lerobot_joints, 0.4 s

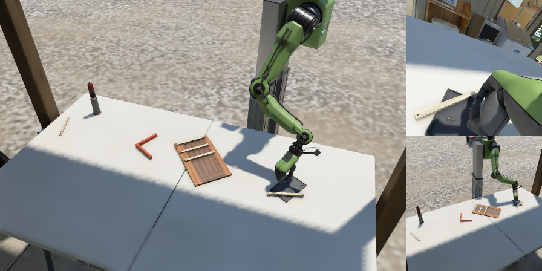R joints -18 41 85 -80 122, 267 -553 42, 10 -12 -99, -37 -93 7, 0, tips 18 38 106, 19 51 108, 7 43 69, -10 41 61. Torso joints 820. Base. Camera 594 -1592 1197, -46 61 -65, 80 59 -1
{"j1.pos": -17.7, "j2.pos": 40.8, "j3.pos": 84.6, "j4.pos": -79.6, "j5.pos": 122.4, "grip.pos": 0, "thumb_x.pos": 18.0, "thumb_y.pos": 38.5, "thumb_z.pos": 106.1, "index_x.pos": 19.1, "index_y.pos": 51.3, "index_z.pos": 107.9, "middle_x.pos": 6.8, "middle_y.pos": 43.5, "middle_z.pos": 68.6, "ring_x.pos": -10.1, "ring_y.pos": 41.2, "ring_z.pos": 61.0, "t1.pos": 820.4, "forward.pos": 0.0, "left.pos": 0.0, "turn_left.pos": 0.0}

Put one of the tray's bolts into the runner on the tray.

{"j1.pos": -14.9, "j2.pos": 41.7, "j3.pos": 85.8, "j4.pos": -81.1, "j5.pos": 104.5, "grip.pos": 0, "thumb_x.pos": 17.7, "thumb_y.pos": 40.0, "thumb_z.pos": 105.4, "index_x.pos": 19.0, "index_y.pos": 50.0, "index_z.pos": 106.3, "middle_x.pos": 6.7, "middle_y.pos": 43.4, "middle_z.pos": 68.7, "ring_x.pos": -10.0, "ring_y.pos": 40.7, "ring_z.pos": 61.8, "t1.pos": 820.4, "forward.pos": 0.0, "left.pos": 0.0, "turn_left.pos": 0.0}
